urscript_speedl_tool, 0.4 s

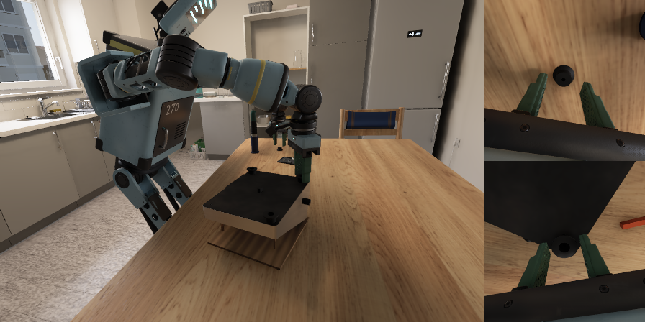R 151 277 630, 0 100 0, -16 0 99, 42. L 186 379 1309, 0 100 -1, -76 0 66, 46. Base. Camera 419, -2 34 94, 100 7 0

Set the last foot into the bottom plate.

speedl(in_tool([0.000, 0.000, 0.000, 0.00, 0.00, 0.00]), a=5) # right
rq_move(159) # right
speedl(in_tool([-0.001, -0.001, 0.037, 0.00, 0.00, 0.00]), a=5) # left
rq_move(148) # left
set_base([0.000, 0.000, 0.000])
